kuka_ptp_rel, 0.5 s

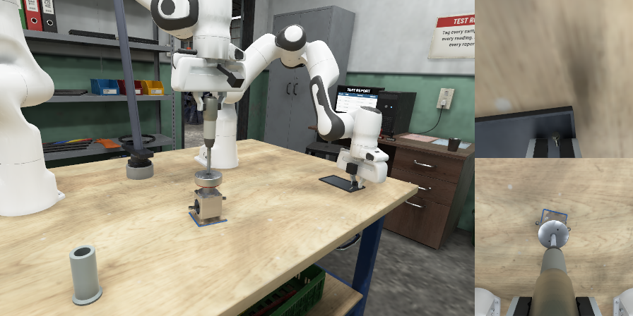R joints 43 -2 2 124 0 59 45, 429 15 315, -1 0 -100, 0 -100 0, 37. L joints -66 45 38 118 -50 35 -99, 570 607 19, 0 0 -100, 96 -27 0, 10. Camera 1004 -402 389, -71 64 -28, 66 75 5

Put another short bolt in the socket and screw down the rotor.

R: GRIP(27.5)
L: PTP_REL {A1 1.54, A2 -0.83, A3 -1.37, A4 0.84, A5 1.02, A6 -1.31, A7 7.32}
